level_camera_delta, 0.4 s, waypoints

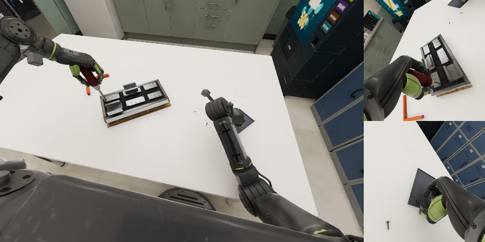R 213 534 347, 5 100 3, 90 -6 44, 1, tips 17 35 106, 19 59 108, 7 43 74, -10 40 66, -22 39 60. L -356 373 448, -3 100 0, -84 -3 -54, 26, tips 15 -23 124, 23 -63 125, 7 -64 125, -10 -43 56, -22 -42 51. Base. Head 12 56. Camera 557, 0 83 56, 100 0 0

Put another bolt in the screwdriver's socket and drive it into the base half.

R501501500500499500499t500501500i500500500m500500500r500500500l500500499 L500508500500500500484t503472492i498516495m499515495r500501500l501501500 B500499500 E503500
